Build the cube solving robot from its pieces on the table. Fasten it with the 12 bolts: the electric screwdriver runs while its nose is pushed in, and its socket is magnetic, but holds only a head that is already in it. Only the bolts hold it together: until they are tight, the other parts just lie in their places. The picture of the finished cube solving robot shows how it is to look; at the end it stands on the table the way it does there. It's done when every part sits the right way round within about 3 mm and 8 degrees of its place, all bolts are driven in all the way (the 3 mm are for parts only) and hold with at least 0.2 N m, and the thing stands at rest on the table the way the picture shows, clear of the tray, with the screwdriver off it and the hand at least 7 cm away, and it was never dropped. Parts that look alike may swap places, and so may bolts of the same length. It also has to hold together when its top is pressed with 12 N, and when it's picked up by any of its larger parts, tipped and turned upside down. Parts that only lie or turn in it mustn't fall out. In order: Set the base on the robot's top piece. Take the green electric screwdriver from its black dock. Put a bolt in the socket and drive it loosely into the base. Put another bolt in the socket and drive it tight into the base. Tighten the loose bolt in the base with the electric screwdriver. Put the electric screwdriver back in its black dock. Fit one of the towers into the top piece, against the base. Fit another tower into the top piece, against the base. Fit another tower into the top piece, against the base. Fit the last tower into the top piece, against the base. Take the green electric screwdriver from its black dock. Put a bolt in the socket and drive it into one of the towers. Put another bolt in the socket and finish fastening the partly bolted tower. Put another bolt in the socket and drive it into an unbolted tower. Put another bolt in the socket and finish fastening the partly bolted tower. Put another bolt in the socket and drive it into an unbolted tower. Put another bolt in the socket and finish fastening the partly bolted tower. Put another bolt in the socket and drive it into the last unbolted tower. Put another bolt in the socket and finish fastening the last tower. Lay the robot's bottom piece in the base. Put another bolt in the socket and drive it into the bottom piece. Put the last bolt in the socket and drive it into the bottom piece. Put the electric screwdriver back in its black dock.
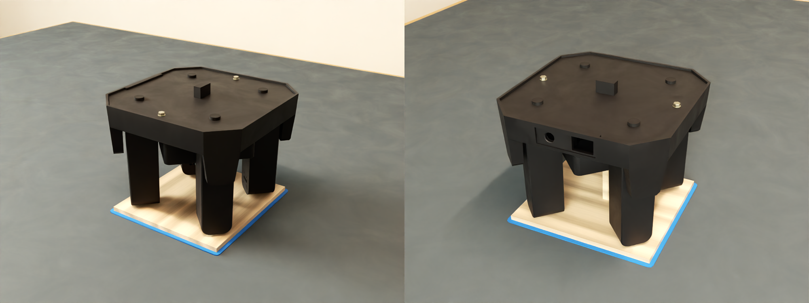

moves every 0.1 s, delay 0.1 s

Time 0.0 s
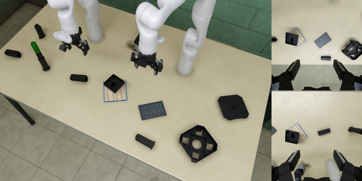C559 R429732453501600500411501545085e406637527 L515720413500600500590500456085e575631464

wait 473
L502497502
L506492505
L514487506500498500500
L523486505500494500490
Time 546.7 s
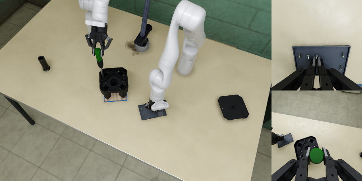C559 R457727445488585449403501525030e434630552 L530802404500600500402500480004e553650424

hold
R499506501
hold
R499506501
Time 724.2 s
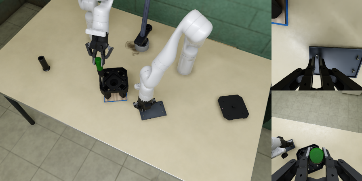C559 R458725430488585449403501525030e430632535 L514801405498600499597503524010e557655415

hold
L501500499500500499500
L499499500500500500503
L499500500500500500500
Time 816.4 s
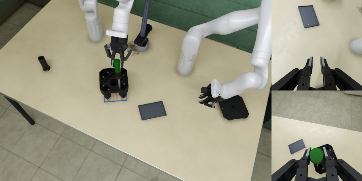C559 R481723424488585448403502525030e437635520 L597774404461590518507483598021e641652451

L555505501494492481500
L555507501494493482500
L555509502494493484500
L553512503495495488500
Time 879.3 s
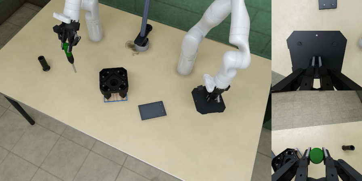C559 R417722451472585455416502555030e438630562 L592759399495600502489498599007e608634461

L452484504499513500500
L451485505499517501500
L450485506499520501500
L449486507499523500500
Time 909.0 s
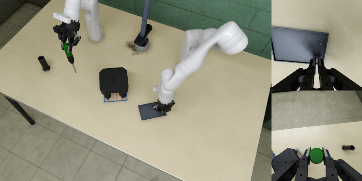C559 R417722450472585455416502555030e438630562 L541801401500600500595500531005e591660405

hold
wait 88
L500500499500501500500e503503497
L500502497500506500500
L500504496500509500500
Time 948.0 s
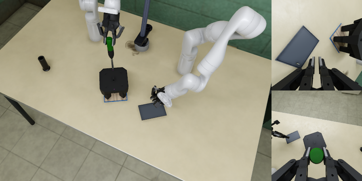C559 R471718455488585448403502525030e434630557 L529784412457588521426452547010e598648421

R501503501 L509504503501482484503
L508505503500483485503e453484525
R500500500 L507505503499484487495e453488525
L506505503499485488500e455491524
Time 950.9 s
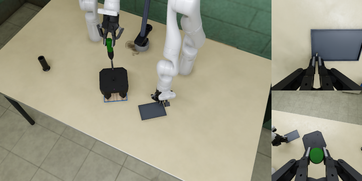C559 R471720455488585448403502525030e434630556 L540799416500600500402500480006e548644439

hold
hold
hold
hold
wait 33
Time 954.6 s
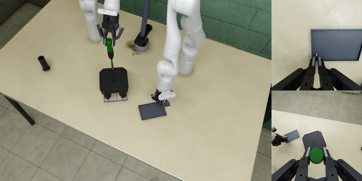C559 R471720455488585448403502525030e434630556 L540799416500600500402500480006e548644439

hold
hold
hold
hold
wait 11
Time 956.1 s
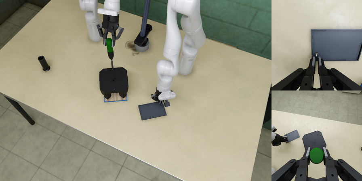C559 R471720455488585448403502525030e434630556 L540799416500600500402500480006e548644439

hold
hold
hold
hold
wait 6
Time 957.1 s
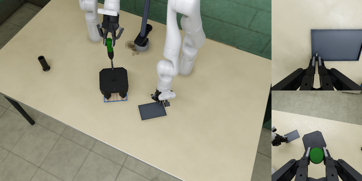C559 R471720455488585448403502525030e434630556 L540799416500600500402500480006e548644439

hold
hold
hold
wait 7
L500500500500500499504
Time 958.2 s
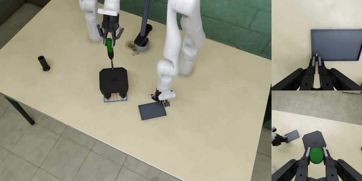C559 R471720455488585448403502525030e434630556 L540799416500600500402500480006e548644439

L500501498501505496500
R501500500 L500503497502511493500
R501502500 L499504496502510492500
R501503500 L500504496502505492500
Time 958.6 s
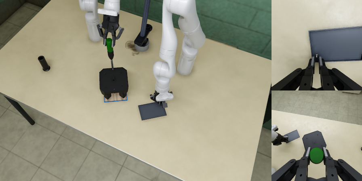C559 R471720455488585448403502525030e434630556 L539800415508600502401508491010e541647440

R500504501 L500504497501501495500
R501504501 L500505499
R500503501 L500505500500500499500
R500502500
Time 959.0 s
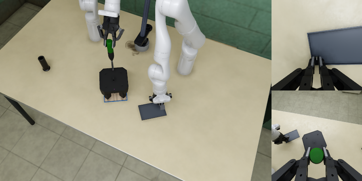C559 R471722455488585448403502525030e434630555 L540802415513599503401513492010e537649439

L500501500
hold
hold
L500501500500500500497
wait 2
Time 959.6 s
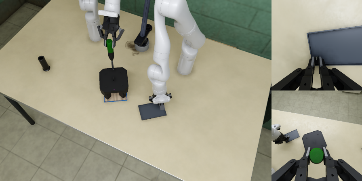C559 R471722455488585448403502525030e434630555 L540802415513599503401513492010e536649440

hold
L499501500500500501497
hold
L499500500
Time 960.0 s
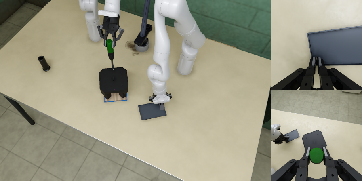C559 R471722455488585448403502525030e434630555 L540802415513599503401513492006e537649439

L499499500
L499499499
L498499497
L497499495
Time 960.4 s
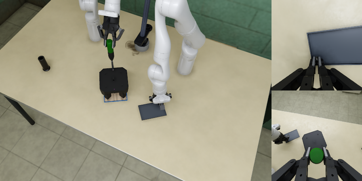C559 R471722455488585448403502525030e434630555 L539802415513599503401513492006e537649439

L496499495
L497500496
L498501498
L500502500500500499504
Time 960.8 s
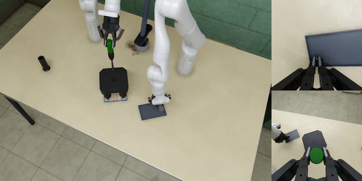C559 R471722455488585448403502525030e434630555 L538801413513599503401513492006e536650439

hold
hold
hold
hold
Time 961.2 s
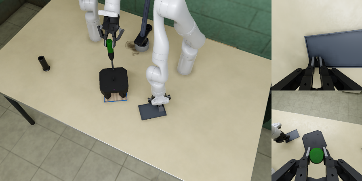C559 R471722455488585448403502525030e434630555 L538802413513599503401514492010e535650439

hold
L500499501500500502500
L500498503499500505500
L501498504498500507500
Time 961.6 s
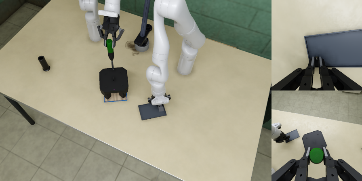C559 R471722455488585448403502525030e434630555 L538802413511599503401512492010e538649439

L501498504498500508500
L501498503499500507500
L500498502499500504500
L500499501
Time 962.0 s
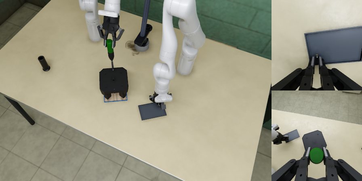C559 R471722455488585448403502525030e434630555 L538801415501600500400501492010e546646436

hold
L501500500501500500503
L500500500501500500503
L500500500500500500503
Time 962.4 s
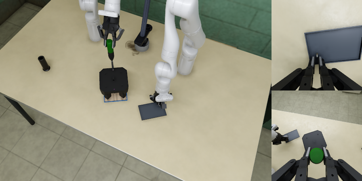C559 R471722455488585448403502525030e434630555 L538801415501600500400501492012e547646436

L500501500500500500495
hold
L500500500
hold
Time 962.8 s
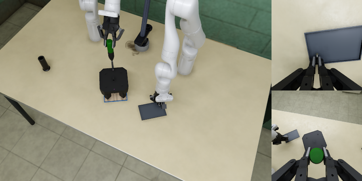C559 R471722455488585448403502525030e434630555 L538801415501600501400501492006e547646436

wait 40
R499501500
R499500500
hold
R499500501
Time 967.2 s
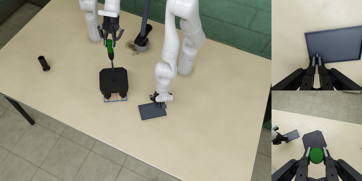C559 R471722455488585448403502525030e434630556 L538801415501600501400501492006e547646436

hold
hold
R499500500
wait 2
R500501500
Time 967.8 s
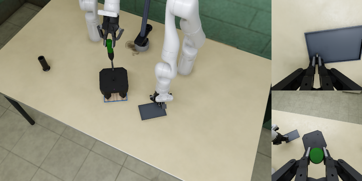C559 R471722455489585448403502525030e434630556 L538801415501600501400501492006e547646436

hold
hold
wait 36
R499500500
R499499500
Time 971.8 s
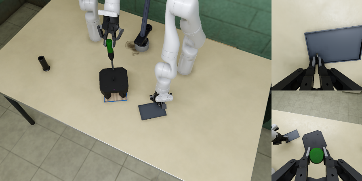C559 R471722455489585448403502525030e434630556 L538801415501600501400501492006e547646436

hold
hold
R500499500
hold
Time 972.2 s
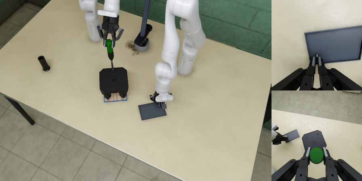C559 R470722455488585448403502525030e434630556 L538801415501600501400501492006e547646436

R499499500
R499500500
R499501500
R500501500
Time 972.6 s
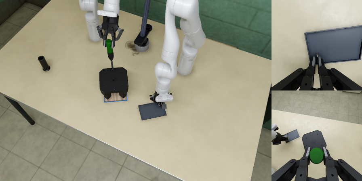C559 R470722455489585448403502525030e434630556 L538801415501600501400501492006e547646436

hold
hold
hold
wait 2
R500499500500500501500
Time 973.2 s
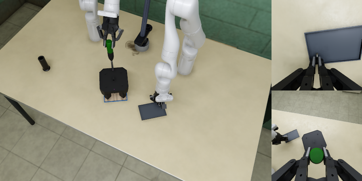C559 R470723455488585448403502525030e434630556 L538801415501600501400501492006e547646436

hold
hold
hold
hold
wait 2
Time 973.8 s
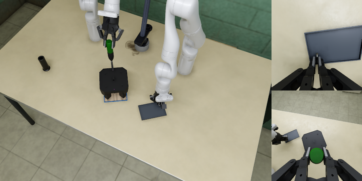C559 R470723455488585448403502525030e434630556 L538801415501600501400501492006e547646436

hold
hold
hold
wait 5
R500499501500500501500
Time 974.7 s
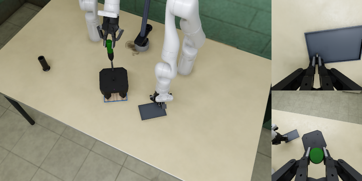C559 R470723455488585448403502525030e434630556 L538801415501600501400501492006e547646436

hold
hold
hold
hold
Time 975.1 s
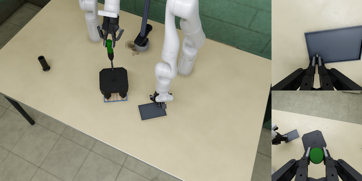C559 R470723455488585448403502525030e434630556 L538801415501600501400501492006e547646436

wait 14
R499500500
R499503500
R499505500
R500506500
R500508501
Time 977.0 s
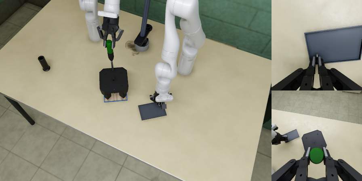C559 R470723455488585448403502525030e434630555 L538801415501600501400501492006e547646436

R499506501
hold
R499505500
R499507501
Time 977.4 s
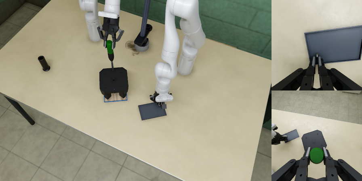C559 R471724455488585448403502525030e434630555 L538801415501600501400501492006e547646436

hold
R499506500
hold
R499506501
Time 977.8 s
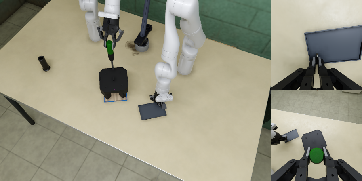C559 R471724455488585448403502525030e434630554 L538801415501600501400501492006e547646436

R499506501
R499506501
hold
hold
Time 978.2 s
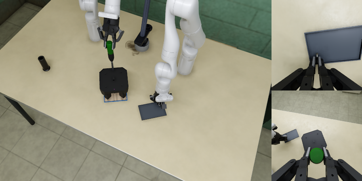C559 R471725455488585448403502525030e434630554 L538801415501600501400501492006e547646436

R499507501
hold
hold
hold
